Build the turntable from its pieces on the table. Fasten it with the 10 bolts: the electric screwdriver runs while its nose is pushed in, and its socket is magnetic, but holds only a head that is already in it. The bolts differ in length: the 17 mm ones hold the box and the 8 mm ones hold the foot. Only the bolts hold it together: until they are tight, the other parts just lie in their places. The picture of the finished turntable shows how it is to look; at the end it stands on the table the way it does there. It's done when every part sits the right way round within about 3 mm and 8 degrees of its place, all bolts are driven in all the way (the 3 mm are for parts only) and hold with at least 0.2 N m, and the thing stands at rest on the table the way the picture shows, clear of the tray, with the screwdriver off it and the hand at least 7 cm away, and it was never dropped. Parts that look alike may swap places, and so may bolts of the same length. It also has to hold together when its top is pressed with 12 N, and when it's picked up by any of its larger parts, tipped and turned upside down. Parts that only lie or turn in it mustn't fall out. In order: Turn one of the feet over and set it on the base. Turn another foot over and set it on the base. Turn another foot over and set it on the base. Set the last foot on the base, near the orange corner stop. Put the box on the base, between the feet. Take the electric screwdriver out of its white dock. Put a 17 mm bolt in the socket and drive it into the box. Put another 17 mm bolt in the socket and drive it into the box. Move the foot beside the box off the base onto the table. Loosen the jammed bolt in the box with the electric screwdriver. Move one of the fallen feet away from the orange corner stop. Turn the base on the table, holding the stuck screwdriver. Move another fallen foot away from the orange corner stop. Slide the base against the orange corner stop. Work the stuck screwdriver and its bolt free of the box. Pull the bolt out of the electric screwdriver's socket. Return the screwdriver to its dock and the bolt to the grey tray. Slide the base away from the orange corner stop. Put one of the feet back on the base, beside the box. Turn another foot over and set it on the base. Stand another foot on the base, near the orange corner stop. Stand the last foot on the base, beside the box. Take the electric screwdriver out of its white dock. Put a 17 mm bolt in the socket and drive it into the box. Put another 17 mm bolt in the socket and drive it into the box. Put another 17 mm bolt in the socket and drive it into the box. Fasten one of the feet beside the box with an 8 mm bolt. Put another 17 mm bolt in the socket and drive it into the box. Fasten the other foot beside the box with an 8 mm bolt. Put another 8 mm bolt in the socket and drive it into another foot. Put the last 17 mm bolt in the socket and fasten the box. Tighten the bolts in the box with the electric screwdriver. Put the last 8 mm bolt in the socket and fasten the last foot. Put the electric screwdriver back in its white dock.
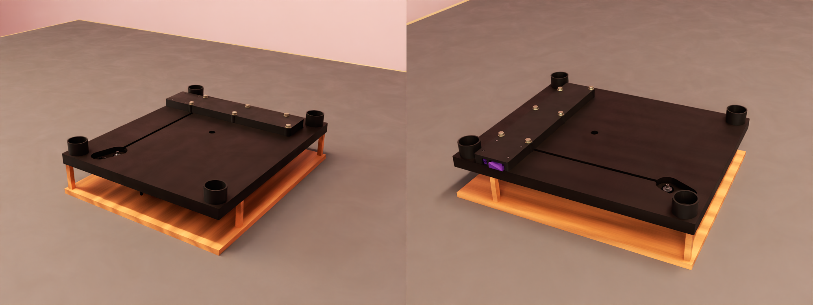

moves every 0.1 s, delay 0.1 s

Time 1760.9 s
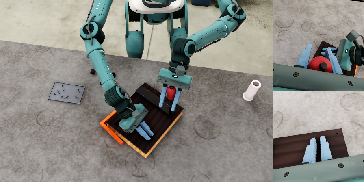C557 R515753360560566454441498420011e456709453 L529713367474564428408505538034e596692458

hold
L491502500
hold
hold
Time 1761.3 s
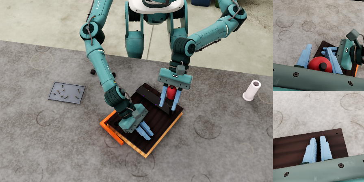C557 R515753360560566454441498420011e456709453 L529713367474564428408505538034e596692459

hold
hold
hold
hold
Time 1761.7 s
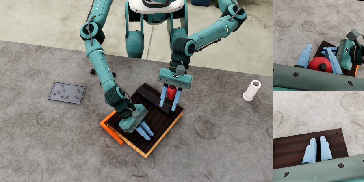C557 R515753360560566454441498420011e456709453 L529713367474565428408505538034e596692459

hold
hold
hold
hold
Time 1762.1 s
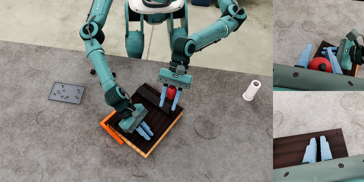C557 R515753360560566454441498420011e456709453 L529713367474564428408505538034e596692459

hold
hold
hold
hold
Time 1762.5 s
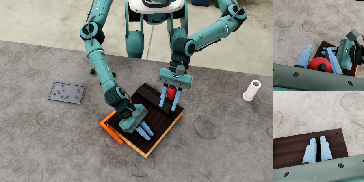C557 R515753360560566454441498420011e456709453 L529713367474565428408505538034e596692459

hold
hold
hold
hold
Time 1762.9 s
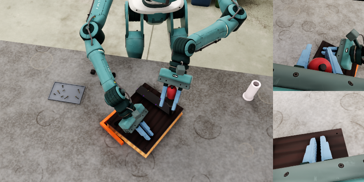C557 R515753360560566454441498420011e456709453 L529713367474564428408505538034e596692459

hold
hold
hold
hold
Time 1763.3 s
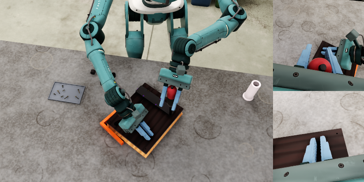C557 R515753360560566454441498420011e456709453 L529713367474564428408505538034e596692459

L492504500
L493502501500500503500
L495501501
L496502501500499504500
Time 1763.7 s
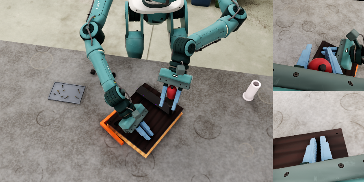C557 R515753360560566454441498420011e456709453 L529713368473564428408505539034e597692459

L495502501
L495502501500500503500
hold
hold
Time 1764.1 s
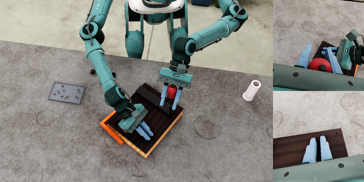C557 R515753360560566454441498420011e456709453 L529713368473564428408504538034e598692459

L494502500
hold
hold
L494503500
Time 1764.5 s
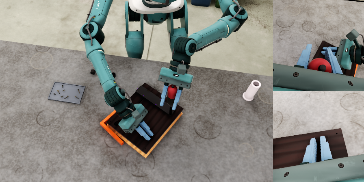C557 R515753360560566454441498420011e456709453 L529713368473564428408504538034e598692459

L494502500
L494502500
hold
hold
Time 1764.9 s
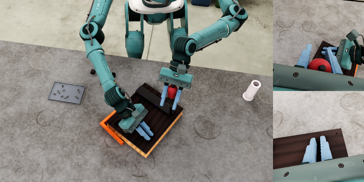C557 R515753360560566454441498420011e456709453 L529713368473564428408505538034e597692459

hold
hold
L495502500
hold
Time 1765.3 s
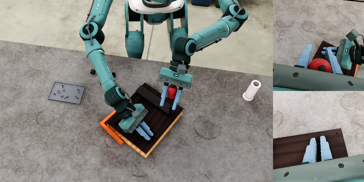C557 R515753360560566454441498420011e456709453 L529713368473564428408504538034e597692459

hold
hold
hold
hold
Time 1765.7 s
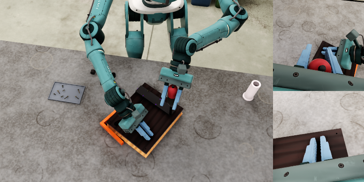C557 R515753360560566454441498420011e456709453 L529713368473564428408504538034e597692459

R499504500
R500499500
R501495501500500500500
R504493501 L495503500499500503500
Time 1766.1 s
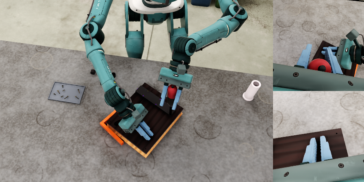C557 R515752360559566455441498420011e455709453 L529713368473564428408504538034e597692459

R507495502500499500500 L495502501
R510498504
R511500506500499500500
R511501506500498500500
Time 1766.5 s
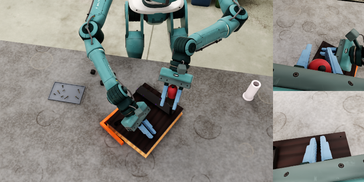C557 R519750361560566455441498419011e455708452 L530713368474564427407505537034e597692459

R511502506
R510502506501499500500
R507503504501499500500
R504505502
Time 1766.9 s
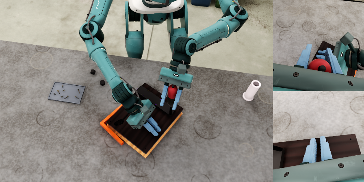C557 R523751364561566457443498418011e456708452 L529713368474564427407505537034e597692459

R501507501
R499507500
R500507500
R500508500
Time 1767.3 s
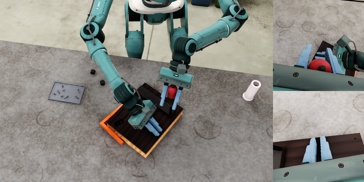C557 R524753364561566457444498417011e456710452 L529713368473564428408505538034e598692459

R500510500 L495503500
hold
hold
hold
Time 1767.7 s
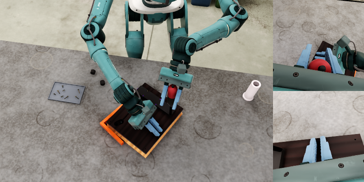C557 R524753364562565456443498418011e457710453 L529713368473564427408505538034e598692459

hold
hold
hold
hold
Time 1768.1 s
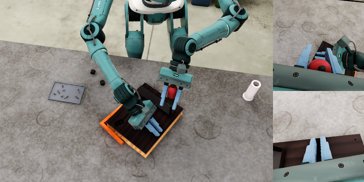C557 R524753364562565456443498418011e457710453 L529713368473563427408505538034e598692459

hold
hold
hold
hold
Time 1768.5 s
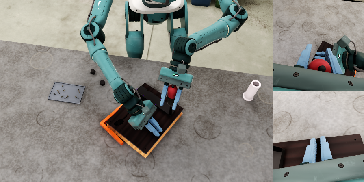C557 R524753364562565456443498418011e457710453 L529713368473563427408505538034e598692459

hold
hold
hold
hold
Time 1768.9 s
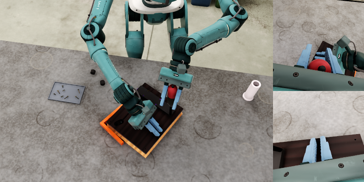C557 R524753364562565456443498418011e457710453 L529713368473563427408505538034e598692459

hold
hold
hold
hold
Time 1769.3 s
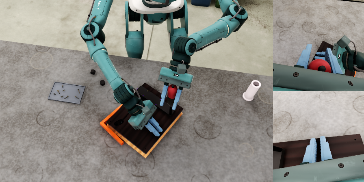C557 R524753364562565456443498418011e457710453 L529713368473563427408505538034e598692459

hold
hold
hold
hold
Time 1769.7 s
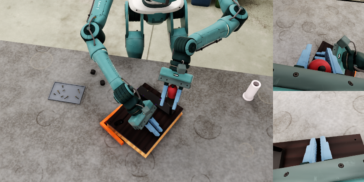C557 R524753364562565456443498418011e457710453 L529713368473563427408505538034e597692459

hold
hold
hold
hold
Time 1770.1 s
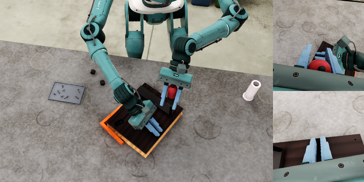C557 R524753364562565456443498418011e457710453 L529713368473563427408505538034e598692459

hold
hold
hold
hold
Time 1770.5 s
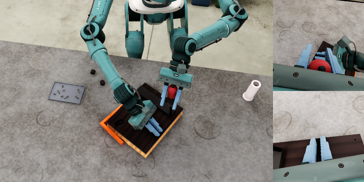C557 R524753364562565456443498418011e457710453 L529713368474563427407505538034e597692459

hold
hold
hold
hold
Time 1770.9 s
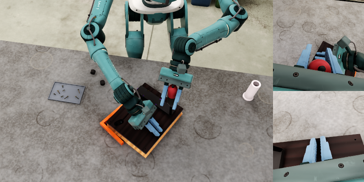C557 R524753364562565456443498418011e457710453 L529713368474563427408505538034e597692459

hold
hold
hold
hold
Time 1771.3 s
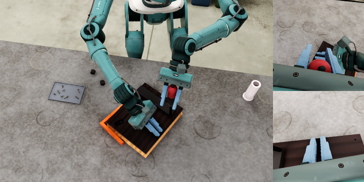C557 R524753364562565456443498418011e457710453 L529713368474563427407505538034e597692459

hold
hold
hold
hold
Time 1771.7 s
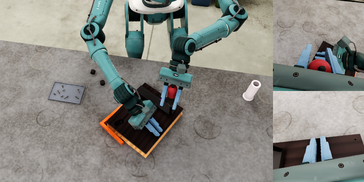C557 R524753364562565456443498418011e457710453 L529713368474563427408505538034e597692459

hold
hold
hold
hold
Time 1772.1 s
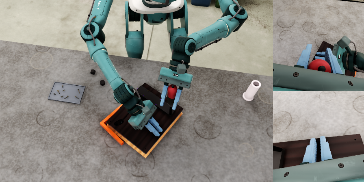C557 R524753364562565456443498418011e457710453 L529713368474563427408505538034e597692459

hold
hold
hold
hold
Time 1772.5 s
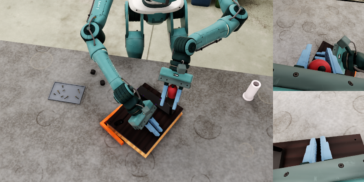C557 R524753364562565456443498418011e457710453 L529713368474563427407505537034e597692459

hold
hold
hold
hold
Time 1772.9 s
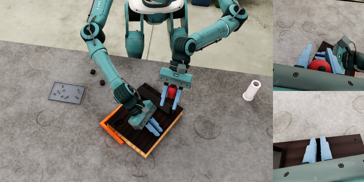C557 R524753364562565456443498418011e457710453 L529713368474563427407505538034e598692459

hold
hold
L495503500501500503500
R499505501 L497503499500496503500
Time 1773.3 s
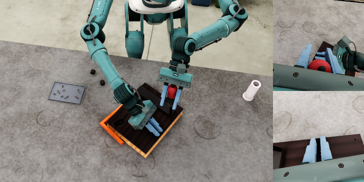C557 R524753364562565456443498418011e457710453 L529713368475563427407505537034e597692459

R499500501501500501500 L500503498500490503500
R499496499499499498500 L501502498500488503500
R499493498497497496500 L499502499499490503500
R497497498496496494500 L497503499
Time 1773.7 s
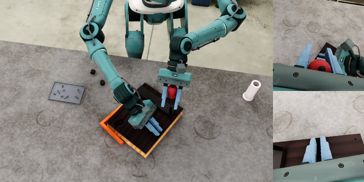C557 R524751364563564456445498417011e456710453 L531713367485563424403506524034e594691458

R496502498496495494500
R496505499498496496500
R500505500 L495502500
R500506500500500499500
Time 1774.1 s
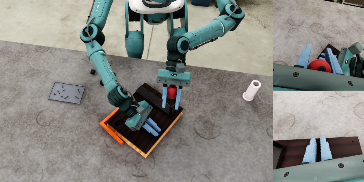C557 R523752364570557458450498414011e456714454 L532713367487563423403506521034e594691458

R500507500
R500509500
R500512500 L496503500500499503500
hold
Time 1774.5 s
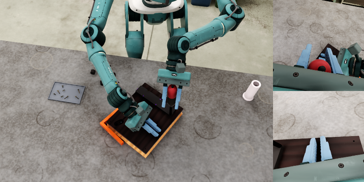C557 R523753364571556457449498414011e456715454 L532712367487563423403506522034e594691458

hold
hold
hold
hold
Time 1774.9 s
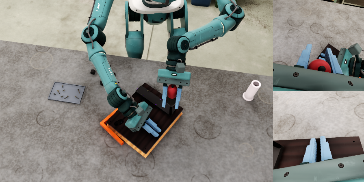C557 R523753364571555457449498414011e456715454 L532712367487562423402506521034e594691458

hold
hold
hold
hold
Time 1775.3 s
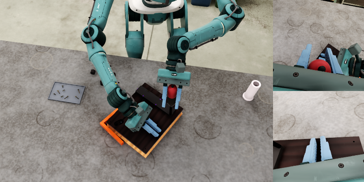C557 R523753364571555457449498414011e456715454 L532712367487562423402506521034e594691458

hold
hold
hold
hold
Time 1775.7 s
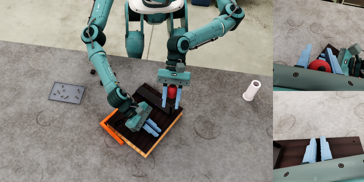C557 R523753364571555457449498414011e456715454 L532712367487562423402506521034e594691458

hold
hold
hold
hold
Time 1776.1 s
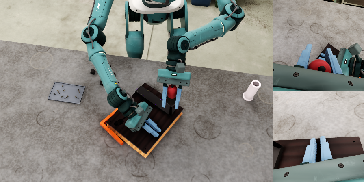C557 R523753364571555457449498414011e456715454 L532712367487563423402506521034e594691458

hold
hold
hold
hold
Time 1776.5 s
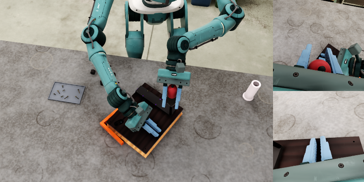C557 R523753364571555457449498414011e456715454 L532712367487563423402506521034e594691458

hold
hold
hold
hold
